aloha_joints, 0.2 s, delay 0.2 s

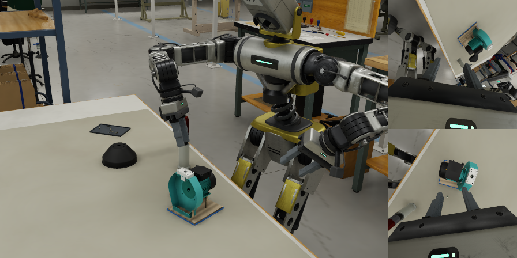R joints 90 14 -84 72 99 -80 114, 506 29 205, -2 32 -95, 83 53 16, 45. L joints 12 84 -12 100 127 -78 49, 382 337 196, 9 -70 -71, 64 -51 58, 56. Torso joints 380. Base. Camera 1278 920 724, -62 -68 -38, -74 67 1
[0.214, 1.465, -0.218, 1.742, 2.218, -1.355, 0.852, 0.51, 1.568, 0.236, -1.468, 1.261, 1.730, -1.396, 1.989, 0.41, 0.380, 0.000, 0.000, 0.000]

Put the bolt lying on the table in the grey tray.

[0.212, 1.463, -0.220, 1.742, 2.215, -1.352, 0.850, 0.51, 1.504, 0.307, -1.433, 1.298, 1.706, -1.376, 1.478, 0.35, 0.382, 0.000, 0.000, 0.000]
